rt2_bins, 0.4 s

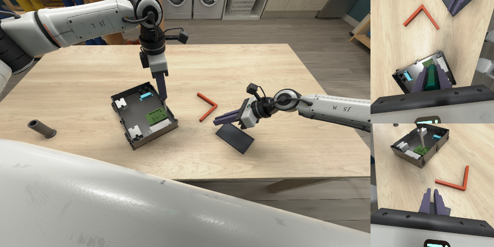R 496 -36 71, 8 65 -75, 95 -28 -15, 11. L 497 197 184, 0 -1 -100, -87 -49 0, 29. Base. Camera 138 17 570, 53 13 -84, 24 -97 0

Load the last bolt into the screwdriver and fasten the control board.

0 103 89 117 75 150 123 233 128 128 127 128 128 128 255 128 128 128
